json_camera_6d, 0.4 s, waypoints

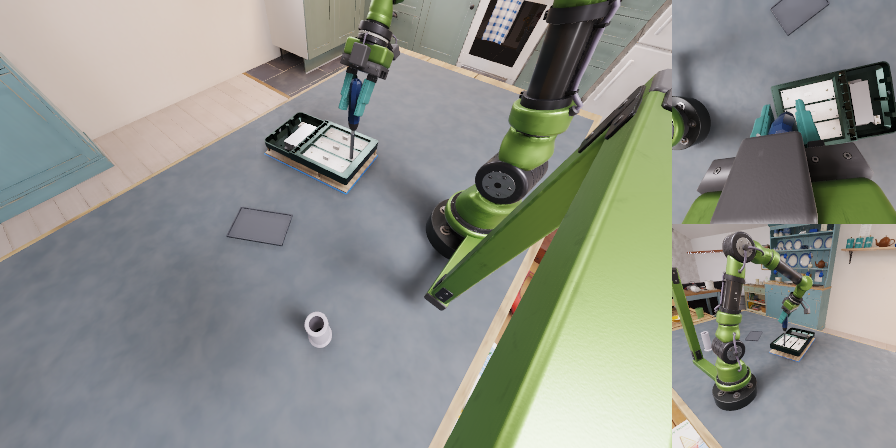R 37 -272 557, -30 81 51, -81 -50 31, 33. Camera 533, 0 -55 -84
{"arm": {"position": [0.037, -0.272, 0.557], "rotation": [-0.502, 0.324, -0.802, -0.812, -0.496, 0.308], "gripper": 0.033}}

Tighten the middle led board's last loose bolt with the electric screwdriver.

{"arm": {"position": [0.030, -0.276, 0.558], "rotation": [-0.502, 0.324, -0.802, -0.812, -0.496, 0.308], "gripper": 0.000}}
